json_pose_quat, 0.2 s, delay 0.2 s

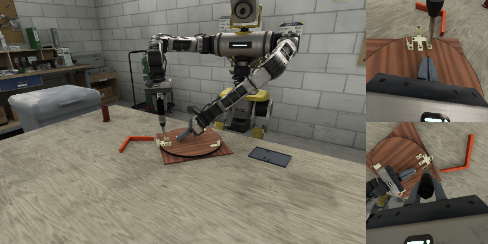R 539 -214 189, -8 -1 -100, 45 -89 -3, 30. L 493 -153 34, 36 -70 -61, -90 -45 -2, 2. Base. Camera 1280 329 481, -80 -47 -37, -49 87 -4
{"right": {"position": [0.539, -0.214, 0.189], "rotation": [0.004, -0.972, -0.231, 0.042], "gripper": 0.030}, "left": {"position": [0.493, -0.153, 0.034], "rotation": [0.225, 0.762, -0.476, 0.378], "gripper": 0.002}, "base": [0.000, 0.000, 0.000]}

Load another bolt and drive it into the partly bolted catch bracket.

{"right": {"position": [0.544, -0.215, 0.185], "rotation": [0.004, -0.972, -0.228, 0.052], "gripper": 0.029}, "left": {"position": [0.488, -0.151, 0.015], "rotation": [0.223, 0.769, -0.482, 0.357], "gripper": 0.000}}
